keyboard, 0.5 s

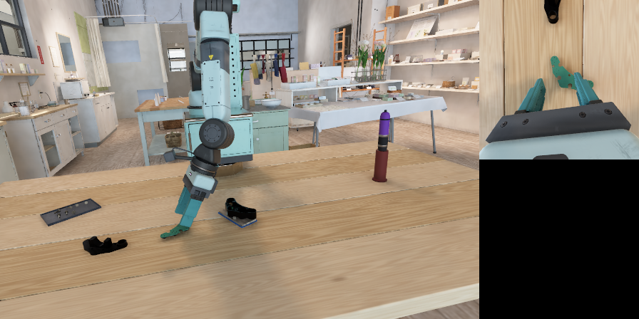R -161 343 660, -44 88 -16, -36 -1 93, 58. Camera 392, -2 29 96, 100 6 0

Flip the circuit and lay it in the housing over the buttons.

> a8 f2 w8 i11 q28 l14
